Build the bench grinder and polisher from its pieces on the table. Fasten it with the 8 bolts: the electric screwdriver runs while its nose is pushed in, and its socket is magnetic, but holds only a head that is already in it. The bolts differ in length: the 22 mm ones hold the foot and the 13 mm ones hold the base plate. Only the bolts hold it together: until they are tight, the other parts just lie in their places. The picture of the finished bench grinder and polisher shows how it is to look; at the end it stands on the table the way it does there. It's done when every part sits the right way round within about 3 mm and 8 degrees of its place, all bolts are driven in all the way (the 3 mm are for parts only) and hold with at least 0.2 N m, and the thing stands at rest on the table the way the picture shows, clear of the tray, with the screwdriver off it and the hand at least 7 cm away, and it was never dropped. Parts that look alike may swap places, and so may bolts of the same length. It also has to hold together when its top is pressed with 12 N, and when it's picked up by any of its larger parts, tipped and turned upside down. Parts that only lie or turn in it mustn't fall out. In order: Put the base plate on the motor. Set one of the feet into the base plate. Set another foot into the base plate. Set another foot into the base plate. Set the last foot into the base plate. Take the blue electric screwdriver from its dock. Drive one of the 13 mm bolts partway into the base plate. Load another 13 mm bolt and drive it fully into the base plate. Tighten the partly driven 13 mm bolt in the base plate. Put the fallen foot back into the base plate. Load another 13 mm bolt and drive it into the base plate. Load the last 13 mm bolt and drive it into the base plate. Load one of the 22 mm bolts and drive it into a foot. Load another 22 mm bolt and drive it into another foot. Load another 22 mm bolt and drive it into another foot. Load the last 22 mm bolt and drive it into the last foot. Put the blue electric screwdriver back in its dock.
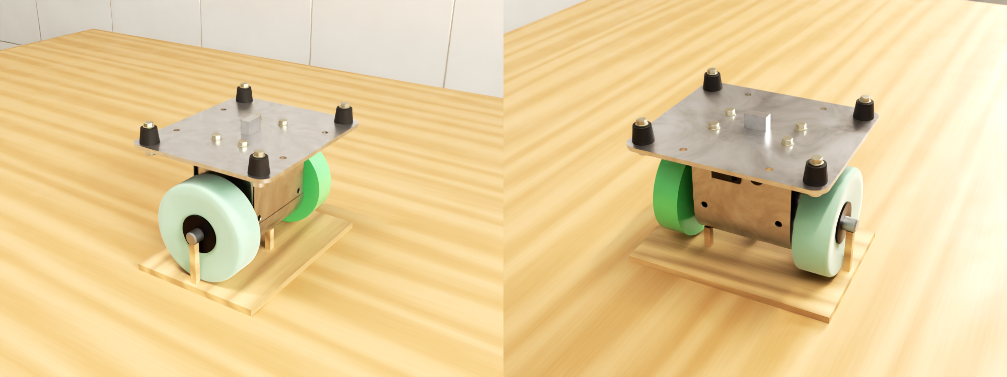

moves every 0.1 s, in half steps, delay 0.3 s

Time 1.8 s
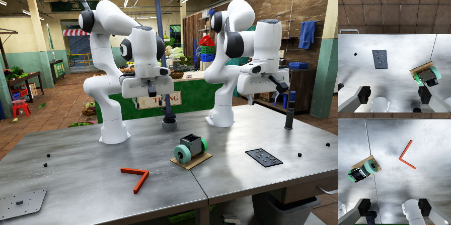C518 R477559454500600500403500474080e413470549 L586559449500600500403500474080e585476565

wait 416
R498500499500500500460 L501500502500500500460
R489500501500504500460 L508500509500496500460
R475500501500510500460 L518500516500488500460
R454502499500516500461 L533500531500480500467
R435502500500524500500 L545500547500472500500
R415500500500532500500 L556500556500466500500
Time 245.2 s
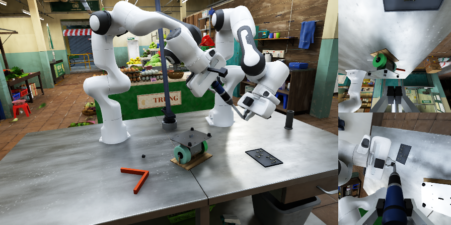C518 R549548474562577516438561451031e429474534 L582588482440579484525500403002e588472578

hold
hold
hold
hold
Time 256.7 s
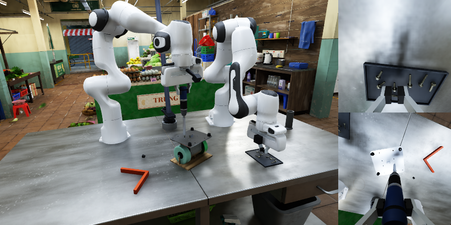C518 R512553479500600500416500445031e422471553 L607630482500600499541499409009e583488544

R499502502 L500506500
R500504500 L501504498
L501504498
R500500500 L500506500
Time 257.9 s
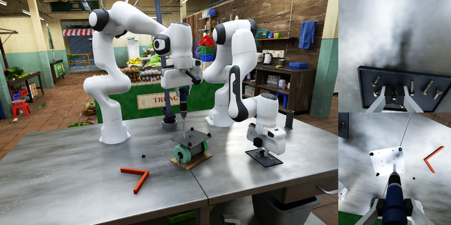C518 R512555479500600500416500445031e423471553 L607634482500600500541500409009e582490541

hold
hold
hold
hold
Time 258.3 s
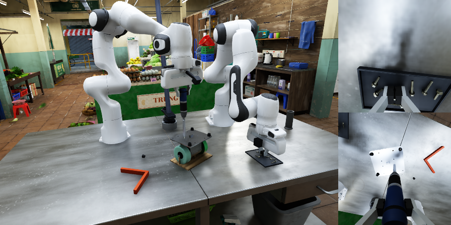C518 R512555479501600500416500445031e423471553 L607634482499600500541500409003e583490541

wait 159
R499500498
R499502498
R501504498
R500504500
R500504500
hold
hold
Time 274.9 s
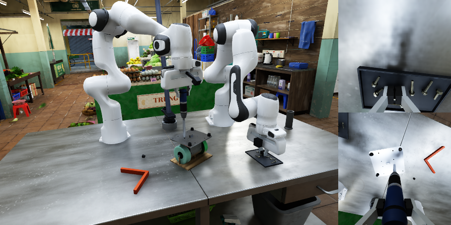C518 R512556479500600500416500445031e423471552 L607634482499600500541500409003e583490541

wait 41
R500502500 L500498500
R500508500 L500490500
R500512500 L499478502
R500514500 L498462501500502500500
R500516500 L494446500499502504500
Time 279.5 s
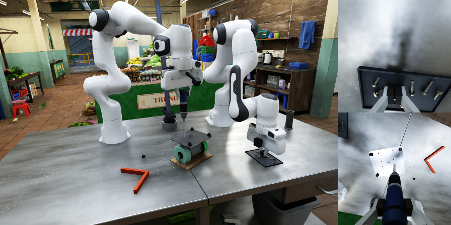C518 R512556479500600500416500445031e423471552 L607634482499600500541500409003e583490541

L487430500497502512500
R498514499 L479424502494504521500
L472428502491506529500
L465440504493508531500
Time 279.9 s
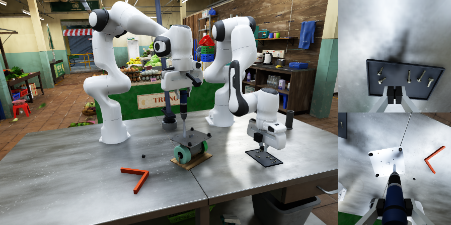C518 R512557478500600500416500445031e423471551 L606626482499600499540500408003e583485547

R498516501 L464448502492508533500
L464454502490508535500
L466454502490508535500
L464454502490506535500
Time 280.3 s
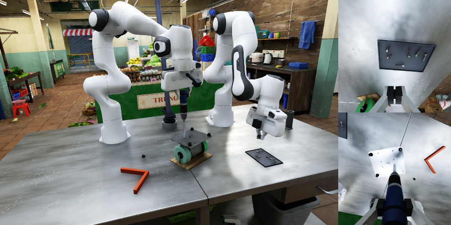C518 R512558478500600500416500445031e423471551 L601612483481598494536501407003e587477561

L464454502488506534500
L464454502488506532500
R499508502 L465454498490506526500
R499502502 L468458497494504519500
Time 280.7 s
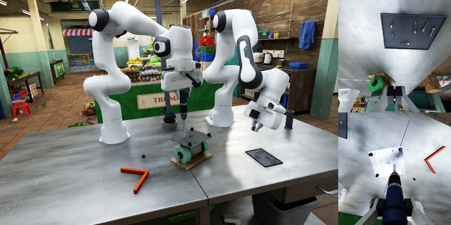C518 R512558478500600500416500445031e423471551 L593602484458590489530502405003e588474569

R500498500 L474470496497502510500
R500498500 L484482497
hold
hold
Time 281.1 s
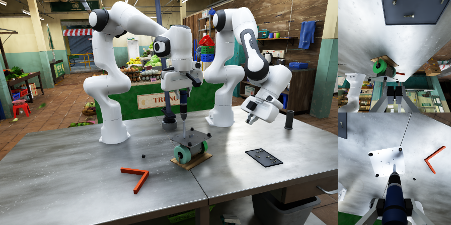C518 R512557479500600500416500445031e423471552 L586592484441580485526501403003e588473575

hold
hold
hold
hold
